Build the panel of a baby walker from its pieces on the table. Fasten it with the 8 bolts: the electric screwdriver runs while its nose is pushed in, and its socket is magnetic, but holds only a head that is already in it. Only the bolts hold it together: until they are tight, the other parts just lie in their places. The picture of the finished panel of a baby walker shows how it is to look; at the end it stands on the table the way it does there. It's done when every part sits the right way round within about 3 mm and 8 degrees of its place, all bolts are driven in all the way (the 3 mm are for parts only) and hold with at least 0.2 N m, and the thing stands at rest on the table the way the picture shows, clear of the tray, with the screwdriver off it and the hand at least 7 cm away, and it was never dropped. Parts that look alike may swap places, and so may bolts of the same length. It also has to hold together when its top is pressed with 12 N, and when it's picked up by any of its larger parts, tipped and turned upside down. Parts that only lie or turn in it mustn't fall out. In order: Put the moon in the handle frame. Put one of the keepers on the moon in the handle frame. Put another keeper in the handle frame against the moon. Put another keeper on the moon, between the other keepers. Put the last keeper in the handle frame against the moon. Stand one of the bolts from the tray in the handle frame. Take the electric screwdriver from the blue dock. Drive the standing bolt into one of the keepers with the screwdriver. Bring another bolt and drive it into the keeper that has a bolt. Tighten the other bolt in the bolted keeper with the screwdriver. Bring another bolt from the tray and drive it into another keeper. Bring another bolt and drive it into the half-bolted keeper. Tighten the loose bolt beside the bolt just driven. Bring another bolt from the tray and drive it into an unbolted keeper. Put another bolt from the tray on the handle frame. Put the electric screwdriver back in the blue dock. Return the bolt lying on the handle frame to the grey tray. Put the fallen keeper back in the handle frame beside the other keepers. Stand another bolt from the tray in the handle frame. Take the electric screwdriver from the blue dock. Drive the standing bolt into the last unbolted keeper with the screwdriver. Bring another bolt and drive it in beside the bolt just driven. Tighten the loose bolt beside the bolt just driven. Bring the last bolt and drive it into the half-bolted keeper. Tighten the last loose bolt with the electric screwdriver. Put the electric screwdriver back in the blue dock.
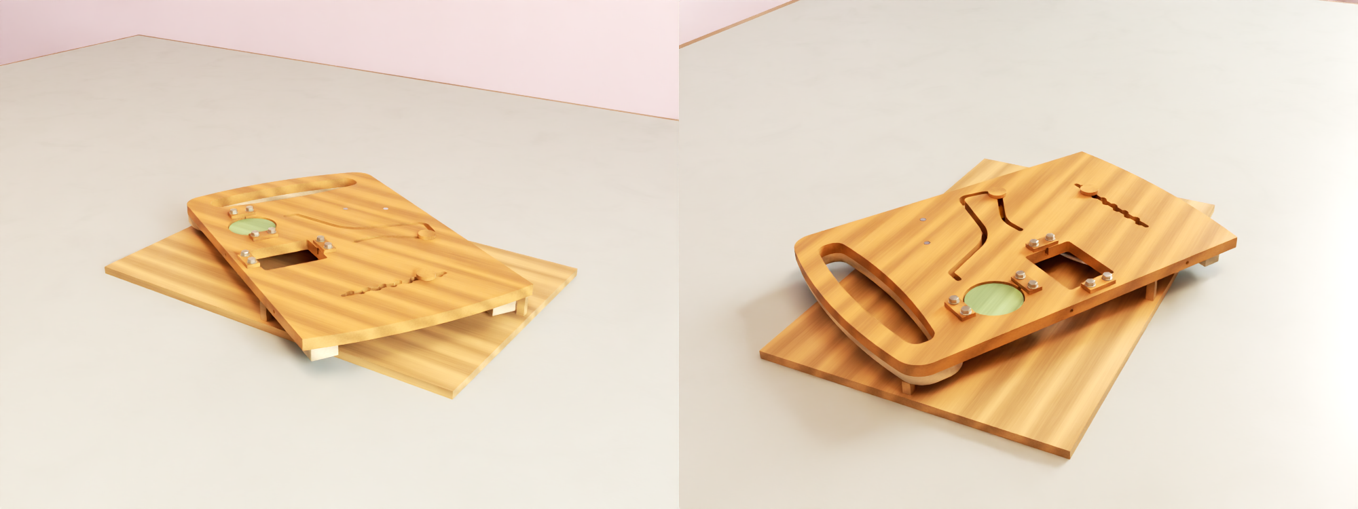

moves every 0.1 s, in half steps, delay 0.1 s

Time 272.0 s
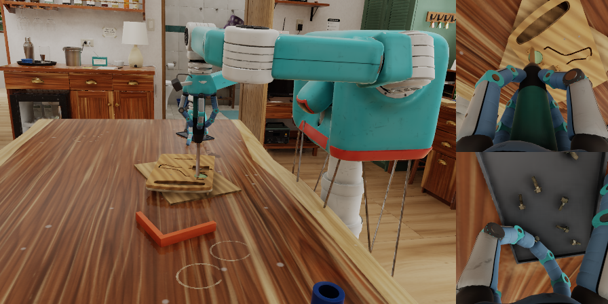C517 R468598609501600503596500473000t500495610i592500612m500506611r409500613e531524637 L478550482500600501402500482024t500519623i519500623m500481623r480500623e505503415

R503492501t500502499i495500504m500496498 Lt502475484i464493473m508539468r536493472
R503484501498500501500r501500501 Lt502475484i464493473m508539468r536493472
R502476499i498500501m500497498 Lt502475484i464493473m508539468r536493472
R502476499498500501500r497500498 Lt502475484i464493473m508539468r536493472
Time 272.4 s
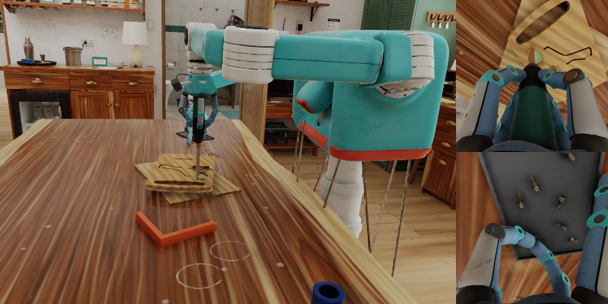C517 R468596610501600501596500473000t500495611i588500615m500506611r413500616e531524637 L478550482500600501402500482024t500519623i519500623m500481623r480500623e505503415

R503480501498500501500t500501499r497500498 Lt502475484i464493473m508539468r536493472
R503488501 Lt502475484i464493473m508539468r536493472
R503492501m500498498r498500498 Lt502475484i464493473m508539468r535493472
Lt502475484i464493473m508539468r535493472
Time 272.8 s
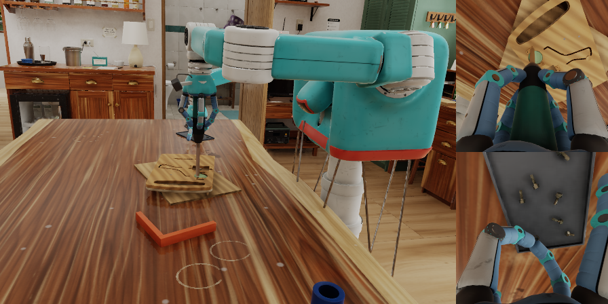C517 R468593610500600501596500473000t500495611i588500615m500506611r410500614e532522638 L478550482500600501402500482024t500519623i518500623m500481623r480500623e505503415

Rr498500498 Lt502475484i464493473m508539468r535493472
Ri501500499m500498499 Lt502475484i463493473m508539468r535493472
Lt502475485i463493473m508539469r535493473
Lt502475484i464493473m508539468r535492472
